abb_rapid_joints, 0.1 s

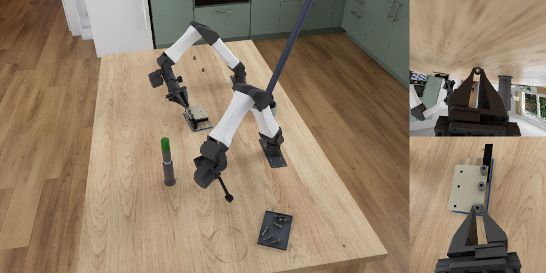R joints 15 37 89 65 50 75, 379 -66 52, -30 59 -75, 89 45 0, 14. L joints -39 27 100 68 47 -112, 372 438 17, 28 -65 -71, 92 38 1, 14. Camera 510 1535 1064, -11 -79 -60, -99 16 -4
T_ROB_R: MoveAbsJ [15.2,36.7,88.8,64.7,49.7,74.5], vmax, fine, tool0;
T_ROB_R: g_MoveTo 14.4;
T_ROB_L: MoveAbsJ [-38.6,27.2,99.8,67.9,47.0,-112.5], vmax, fine, tool0;
T_ROB_L: g_MoveTo 14.3;

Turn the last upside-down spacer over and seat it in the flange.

T_ROB_R: MoveAbsJ [15.2,36.7,89.0,64.6,49.7,74.5], vmax, fine, tool0;
T_ROB_R: g_MoveTo 30.4;
T_ROB_L: MoveAbsJ [-38.6,27.5,99.8,68.0,47.0,-112.5], vmax, fine, tool0;
T_ROB_L: g_MoveTo 34.3;
